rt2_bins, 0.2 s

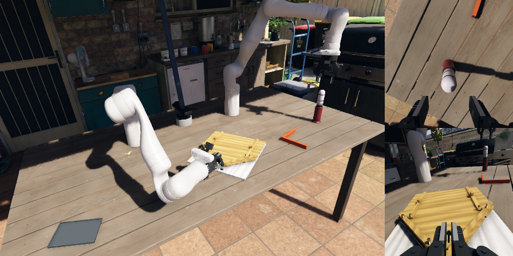R 522 -101 84, -50 84 -22, 87 48 -12, 6. L 451 651 256, 0 0 -100, -87 -50 0, 56. Camera 1196 -535 641, -80 39 -46, 47 88 -7

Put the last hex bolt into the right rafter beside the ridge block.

0 128 140 126 143 117 131 245 128 128 128 128 128 128 87
